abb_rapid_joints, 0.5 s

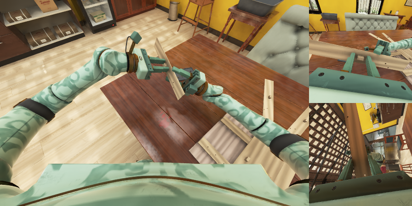R joints 36 42 -46 102 -24 49 -35, 484 -70 194, 19 91 36, -1 37 -93, 44. L joints 62 32 -56 112 -123 46 -26, 523 -37 209, 32 -89 -34, -95 -30 -12, 34. Torso joints 243. Base. Head 0 60. Camera 174 0 500, 50 0 -87, 0 -100 0
T_ROB_R: MoveAbsJ [35.9,41.7,-45.9,101.8,-24.2,48.7,-34.7], vmax, fine, tool0;
T_ROB_R: g_MoveTo 44.2;
T_ROB_L: MoveAbsJ [62.1,32.0,-56.4,112.5,-123.1,46.2,-26.3], vmax, fine, tool0;
T_ROB_L: g_MoveTo 33.8;
Set_torso [242.8];
Set_base [0.0,0.0,0.0];
Set_head [0.1,59.9];

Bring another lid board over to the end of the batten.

T_ROB_R: MoveAbsJ [36.0,41.7,-45.9,101.8,-24.2,48.8,-34.8], vmax, fine, tool0;
T_ROB_R: g_MoveTo 34.3;
T_ROB_L: MoveAbsJ [62.3,31.5,-56.5,112.0,-123.4,46.3,-26.2], vmax, fine, tool0;
T_ROB_L: g_MoveTo 9.8;
Set_base [0.2,0.2,0.0];
